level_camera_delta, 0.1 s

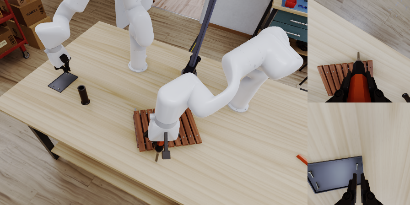R -452 827 887, 12 99 8, 55 -13 83, 9. L 77 674 359, -1 100 2, -100 -1 -7, 30. Camera 887, 6 78 62, 100 -8 0

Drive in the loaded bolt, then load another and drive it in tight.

R500500500500500500501 L501500499500500500470
